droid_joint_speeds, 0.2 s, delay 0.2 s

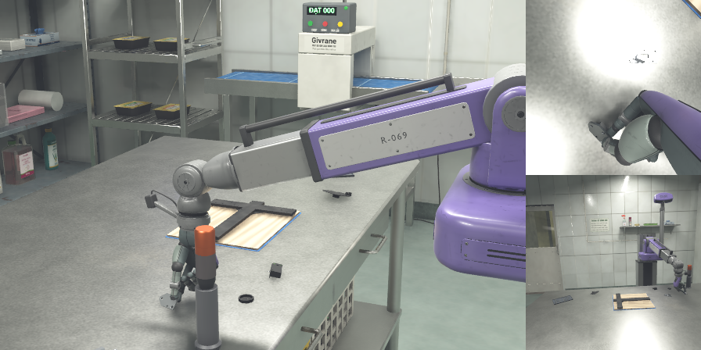R joints -5 73 126 6 -72 97, 646 103 25, 4 68 -73, -5 -73 -68, 0, tips 16 42 123, 16 59 122, 6 37 87, -9 31 78, -18 32 70. Torso joints 684. Base. Camera -19 1236 652, 37 -88 -28, -92 -39 -1

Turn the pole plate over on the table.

[0.00, 0.00, 0.000, 0.00, 0.00, 0.00, 1.00, -0.004, 0.005, -0.002, 0.000, 0.000, 0.000, 0.005, 0.001, -0.005, 0.000, -0.004, -0.014, -0.001, 0.001, -0.016, 0.000, 0.000, 0.000, 0.00]
